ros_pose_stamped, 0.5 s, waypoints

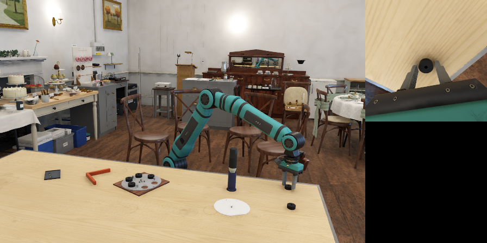R 771 459 22, -1 0 -100, -90 -44 1, 43. Base. Camera 2099 -322 671, -96 17 -23, 18 98 2
pose: {position: {x: 0.7709, y: 0.4591, z: 0.0219}, orientation: {x: 0.849, y: -0.529, z: -0.003, w: 0.002}}
gripper: {position: 0.0434}
base: {forward: 0.0000, left: 0.0000, turn_left: 0.000}

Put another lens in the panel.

pose: {position: {x: 0.7713, y: 0.4589, z: 0.0158}, orientation: {x: 0.847, y: -0.532, z: -0.001, w: -0.001}}
gripper: {position: 0.0394}
base: {forward: 0.0001, left: 0.0003, turn_left: 0.000}
